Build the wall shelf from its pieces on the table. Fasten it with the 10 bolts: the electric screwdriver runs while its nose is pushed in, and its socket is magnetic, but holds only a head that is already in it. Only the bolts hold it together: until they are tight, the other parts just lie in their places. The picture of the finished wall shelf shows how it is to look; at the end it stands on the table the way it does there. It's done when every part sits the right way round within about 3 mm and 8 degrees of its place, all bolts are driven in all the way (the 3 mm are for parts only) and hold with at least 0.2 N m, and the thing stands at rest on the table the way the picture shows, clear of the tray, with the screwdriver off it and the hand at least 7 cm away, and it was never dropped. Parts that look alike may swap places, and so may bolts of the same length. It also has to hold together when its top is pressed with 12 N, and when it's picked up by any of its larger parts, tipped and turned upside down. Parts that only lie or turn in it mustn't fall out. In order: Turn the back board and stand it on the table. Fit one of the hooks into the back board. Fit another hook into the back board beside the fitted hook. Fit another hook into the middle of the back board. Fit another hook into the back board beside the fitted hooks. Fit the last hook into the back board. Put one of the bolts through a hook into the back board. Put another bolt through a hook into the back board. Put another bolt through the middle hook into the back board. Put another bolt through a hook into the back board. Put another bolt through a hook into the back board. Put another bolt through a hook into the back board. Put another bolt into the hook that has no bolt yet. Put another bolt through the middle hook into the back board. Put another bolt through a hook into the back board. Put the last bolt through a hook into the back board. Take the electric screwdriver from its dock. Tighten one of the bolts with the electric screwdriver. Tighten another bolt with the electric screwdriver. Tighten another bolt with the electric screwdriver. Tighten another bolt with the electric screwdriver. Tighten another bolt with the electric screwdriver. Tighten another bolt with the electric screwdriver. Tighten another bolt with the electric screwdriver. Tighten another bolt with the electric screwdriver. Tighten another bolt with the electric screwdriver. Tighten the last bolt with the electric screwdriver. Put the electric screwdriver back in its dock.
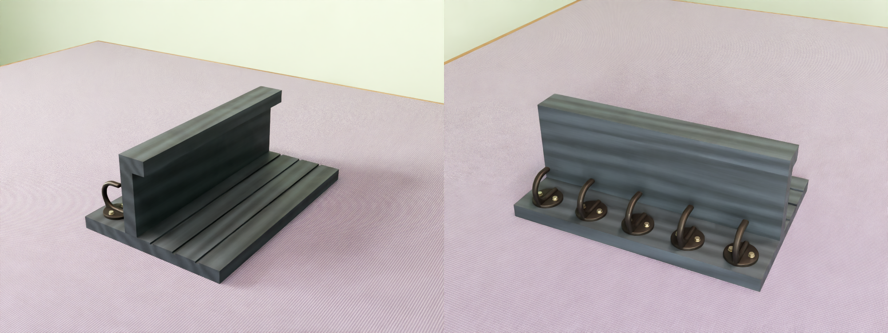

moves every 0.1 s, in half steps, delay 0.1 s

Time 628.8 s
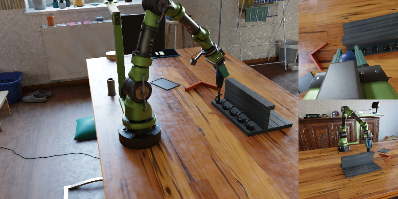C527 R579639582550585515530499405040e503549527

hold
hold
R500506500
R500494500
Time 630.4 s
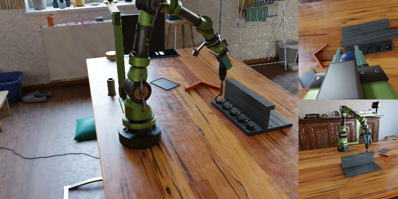C527 R581629577550585515530499405040e498547523

R499532499
R499518499
R500506500
hold
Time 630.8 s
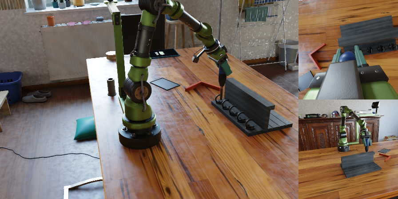C527 R581635577550585515530499405040e500548524

hold
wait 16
R499502499
R497504500
R499506501
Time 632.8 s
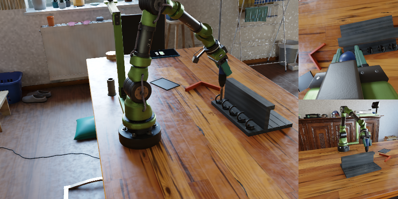C527 R581635577550585515530499405040e500548524

R500508503
R500508500
R500504500
R500502500
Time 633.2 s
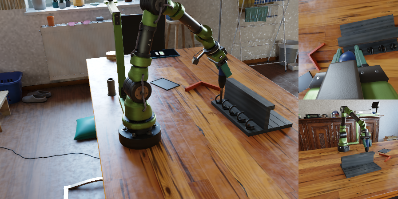C527 R581637577550585515530499405040e501548525

R500504500
R500504497
R502504496
R502506496
R502508496
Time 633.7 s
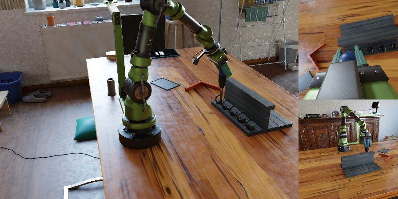C527 R581637577550585515530499405040e501548525

R500512497
R500514497
hold
hold
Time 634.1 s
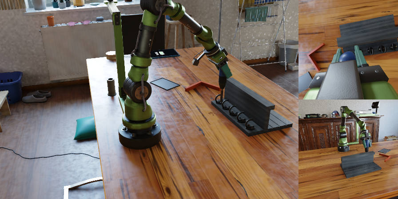C527 R581638577550585515530499405040e502548525

hold
R501510499
R499510499
hold
